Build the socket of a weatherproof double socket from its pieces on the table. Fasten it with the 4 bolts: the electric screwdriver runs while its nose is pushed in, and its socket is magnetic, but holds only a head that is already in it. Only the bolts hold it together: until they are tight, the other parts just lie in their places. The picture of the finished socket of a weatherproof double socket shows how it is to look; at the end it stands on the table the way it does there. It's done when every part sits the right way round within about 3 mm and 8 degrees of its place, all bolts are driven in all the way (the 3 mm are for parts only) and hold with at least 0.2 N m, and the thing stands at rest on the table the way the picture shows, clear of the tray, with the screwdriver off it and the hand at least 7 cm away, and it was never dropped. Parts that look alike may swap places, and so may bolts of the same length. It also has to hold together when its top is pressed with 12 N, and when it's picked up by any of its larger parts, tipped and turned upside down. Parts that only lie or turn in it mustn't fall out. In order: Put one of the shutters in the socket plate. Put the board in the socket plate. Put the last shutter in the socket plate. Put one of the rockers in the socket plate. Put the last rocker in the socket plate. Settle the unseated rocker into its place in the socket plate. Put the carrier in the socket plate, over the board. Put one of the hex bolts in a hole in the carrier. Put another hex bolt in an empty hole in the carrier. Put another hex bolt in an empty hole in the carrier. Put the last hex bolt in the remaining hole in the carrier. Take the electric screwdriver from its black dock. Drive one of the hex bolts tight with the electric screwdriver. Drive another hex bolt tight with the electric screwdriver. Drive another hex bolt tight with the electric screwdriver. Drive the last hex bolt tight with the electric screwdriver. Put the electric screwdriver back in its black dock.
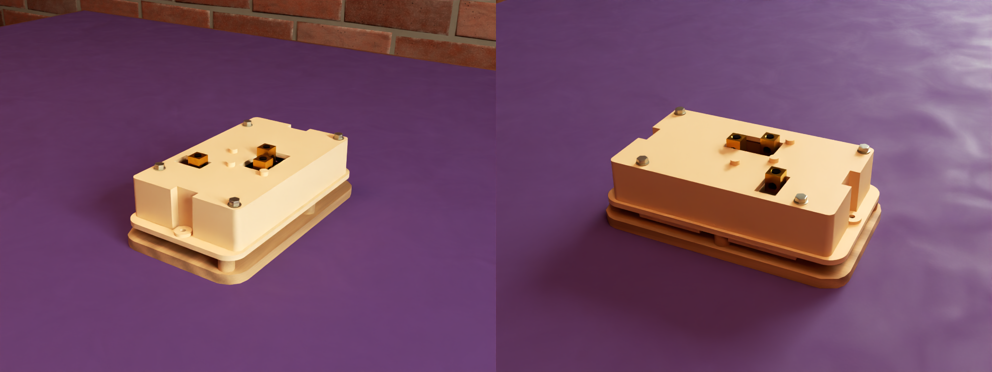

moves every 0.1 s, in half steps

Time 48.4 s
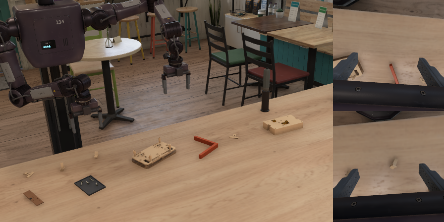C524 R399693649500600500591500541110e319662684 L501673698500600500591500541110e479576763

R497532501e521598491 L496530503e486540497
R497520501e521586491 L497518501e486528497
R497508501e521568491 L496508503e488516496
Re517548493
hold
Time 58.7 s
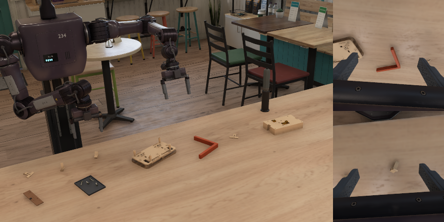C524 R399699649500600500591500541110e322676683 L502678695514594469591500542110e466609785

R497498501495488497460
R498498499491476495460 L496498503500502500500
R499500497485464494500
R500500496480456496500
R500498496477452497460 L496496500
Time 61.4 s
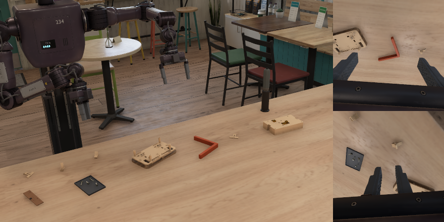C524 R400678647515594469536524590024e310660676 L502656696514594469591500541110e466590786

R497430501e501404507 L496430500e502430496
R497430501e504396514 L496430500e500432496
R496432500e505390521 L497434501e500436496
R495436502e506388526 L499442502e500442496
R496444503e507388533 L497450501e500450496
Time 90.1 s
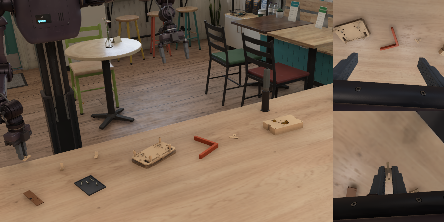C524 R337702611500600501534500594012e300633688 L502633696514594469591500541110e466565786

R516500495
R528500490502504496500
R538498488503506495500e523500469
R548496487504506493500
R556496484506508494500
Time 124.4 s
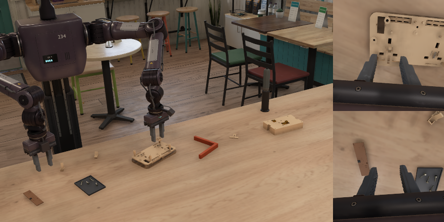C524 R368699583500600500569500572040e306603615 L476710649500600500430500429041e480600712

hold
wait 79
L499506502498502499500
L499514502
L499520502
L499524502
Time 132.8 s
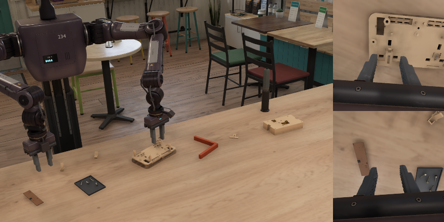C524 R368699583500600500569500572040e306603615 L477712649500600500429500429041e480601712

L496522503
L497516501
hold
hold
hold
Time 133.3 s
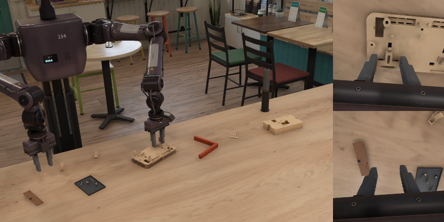C524 R368699583500600500569500572040e306603615 L476716649500600500429500429041e480603711

hold
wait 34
L499500502501500498500
hold
L497500501
L497500501
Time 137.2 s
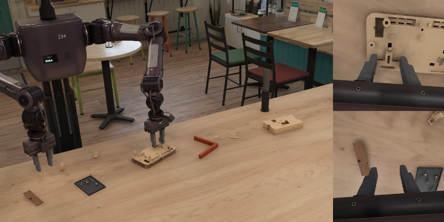C524 R368699583500600500569500572040e306603615 L476717649501600500429501429041e479603710

L499500502
L499502502
hold
L497500501
L499500502
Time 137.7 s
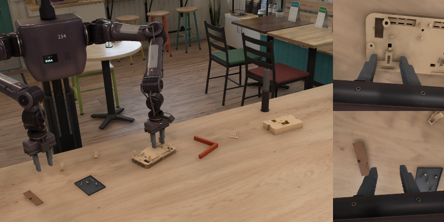C524 R368699583500600500569500572040e306603615 L476718649501600500429500429041e479604710

L499502502
L499502502
hold
hold
L499500502
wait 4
L499500502501500498500e503550515
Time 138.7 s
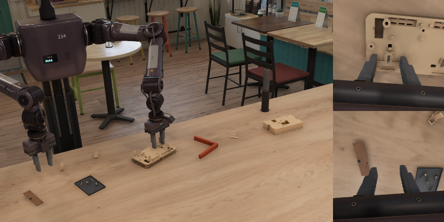C524 R368699583500600500569500572040e306603615 L476718649501600500429501430041e479604710

hold
hold
hold
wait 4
L498500504
hold
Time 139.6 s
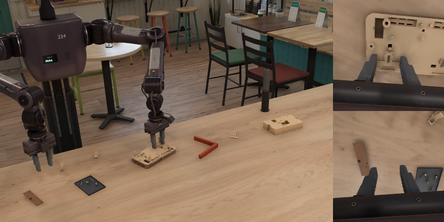C524 R368699583500600500569500572040e306603615 L476718649501600500429501429041e480610713

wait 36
L499500502500500500514
L499500502500500500506
hold
hold
hold
hold
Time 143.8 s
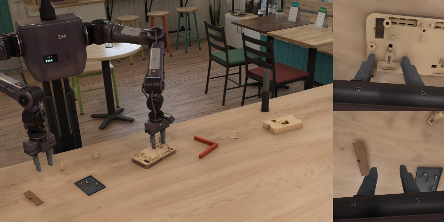C524 R368699583500600500569500572040e306603615 L477718649501600500429501429047e480610713

hold
hold
L497496501
L497484501
L499468502
L499456502
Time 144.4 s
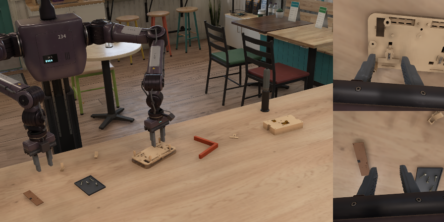C524 R368699583500600500569500572040e306603615 L477714649501600500429501429047e481608714

L497452501
L497462501
L497474501
L497486501
hold
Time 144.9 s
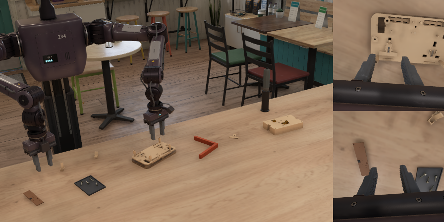C524 R368699583500600500569500572040e306603615 L476707649501600500429501429047e481605716

hold
hold
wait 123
R496500498 L499496502
R490506488500502500500 L499490502
R482514474 L497484501
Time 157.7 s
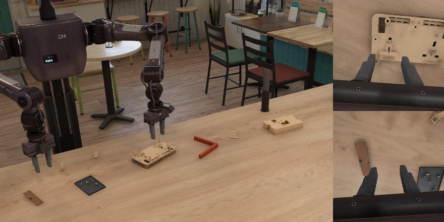C524 R367700581500600500570500572040e306604615 L477705649501600500429501429047e481605716

R473522456 L497478501
R467528446 L498474504
R467534444 L498472504
R472536451 L497472501
R482540470499500502500 L497476501
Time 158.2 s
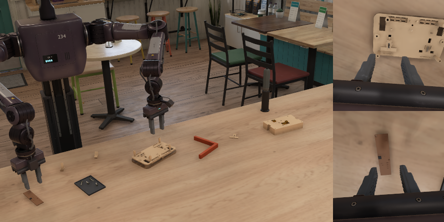C524 R359709567500600501570500572040e311609615 L476699649501600500429501429047e482603718

R491538486 L499482502
R496530498 L499488502
R496518503 L499492502
hold
hold
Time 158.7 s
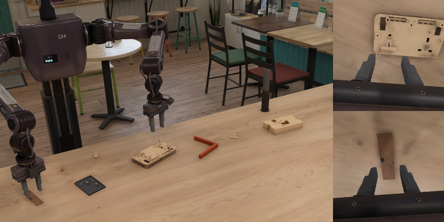C524 R359715565499600500570500572040e314613616 L477697649501600500429501429047e482602718

R498498504 L496498503
hold
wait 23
R496502503
R497512501
R497520501501502498500
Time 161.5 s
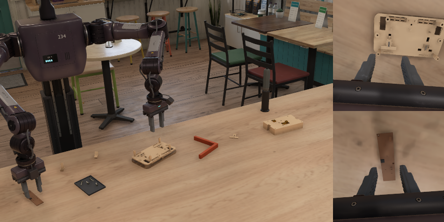C524 R359717565500600500570500572040e315614616 L476697649501600500429501429047e482602718

R497520501
R497516501
R496514503
R496512503
R498512504
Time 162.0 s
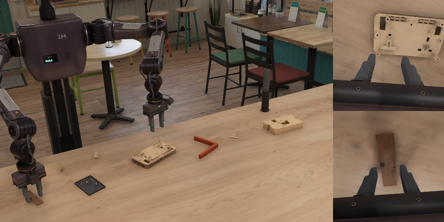C524 R359722565500600501570499571040e317618617 L476697649501600500429501429047e482602718

R498510504
hold
hold
hold
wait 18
R496500503498500499497
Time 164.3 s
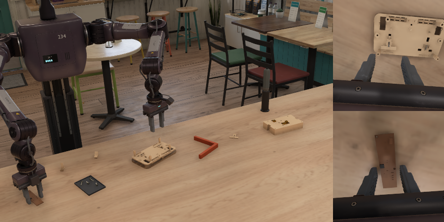C524 R359723565500600501570499571040e318619617 L477697649501600500429501429047e482602718

hold
R498498504500500500500
hold
hold
R496498503500500500497
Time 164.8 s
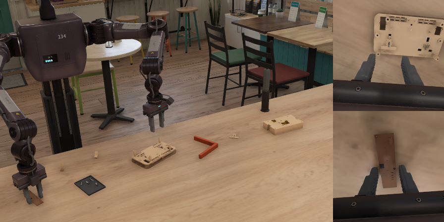C524 R359723565500600500570500571034e318619617 L477697649501600500429501429047e482602718

hold
R496498503500500500497
hold
R497498505500500500497
hold
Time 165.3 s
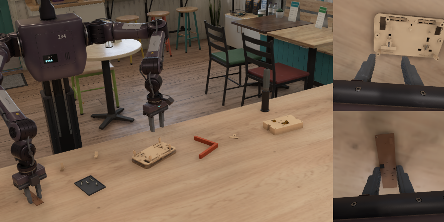C524 R359723565500600500570500571028e318619617 L477697649501600500429501429047e482602718

R496498503500500500497
hold
R498498504500500500497
hold
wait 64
R498498504498500499490 L497498501500500500493
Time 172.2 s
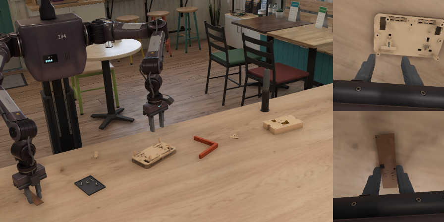C524 R359723565500600500570500571028e318619617 L477697649501600500429501429047e482602718

R498484504498500499490 L485494499496498507500
R498464504501500498490 L466488496491498518500
R502438508502502496500e484462492 L442480490484496534500
R505418516504506493500 L419472482476492549500
R521420536514514478500 L407468480473490556500e506512548
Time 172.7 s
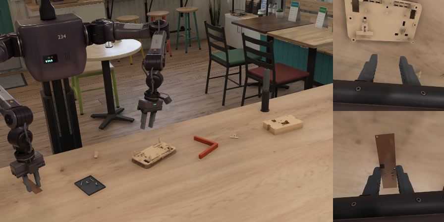C524 R361708567505600502573495569028e311610615 L462692646472595486437471428040e484604726

R540434560522524462500 L401464481473490558500
R553448571530530452500 L399460478472492560500
R554458577534532450500 L399458478473492563500
R556460578538530450500 L401454477473492563500
R556460578542528452500 L402454480473494563500
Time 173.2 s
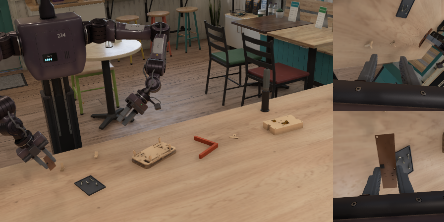C524 R376695587550584523575445538027e288613618 L435681639429559462473427438040e484609738

R557458576543526453500 L406454481475496564500
R554458577547524455500 L409454483478496563500
R553458576550522454500 L415460484480496555500
R550456572551520455500e467558532 L424468485483498545500
R548456571552516458500 L434476483488498532500e493542471
